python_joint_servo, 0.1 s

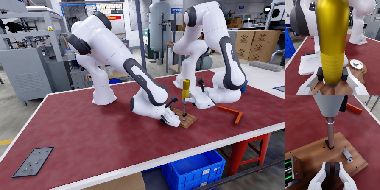R joints -11 50 45 122 97 26 12, 480 30 34, 0 88 -47, 100 -1 0, 7. L joints 25 34 -17 127 89 101 19, 478 87 142, -26 -96 1, -96 26 0, 34. Camera 1099 -320 519, -87 22 -44, 28 96 -6
right.servo_j([-0.189, 0.868, 0.781, 2.129, 1.700, 0.460, 0.217])
right.gripper.move(0.007)
left.servo_j([0.439, 0.593, -0.300, 2.223, 1.558, 1.760, 0.340])
left.gripper.move(0.034)

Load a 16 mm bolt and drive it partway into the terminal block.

right.gripper.move(0.009)
left.servo_j([0.439, 0.597, -0.300, 2.222, 1.557, 1.758, 0.341])
left.gripper.move(0.000)
